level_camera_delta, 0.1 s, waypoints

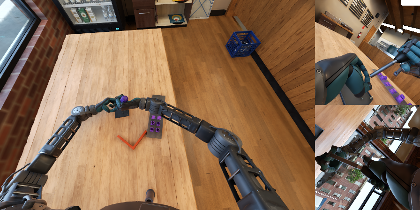R -224 499 285, -74 -16 65, -63 -16 -76, 0, tips 66 95 79, 21 30 72, 5 27 64, -12 29 63. L -246 639 275, 93 32 -20, -25 14 -96, 0, tips 18 -38 106, 19 -51 108, 7 -45 62, -10 -43 56. Base. Head 7 66. Camera 706, 0 91 41, 100 0 0

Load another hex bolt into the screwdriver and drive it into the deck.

R499499500499500498500t498501501i500500495m500503496r500503496 L500499499500500500500t501496498i501505498m500500500r500501500 B500500500 E497500
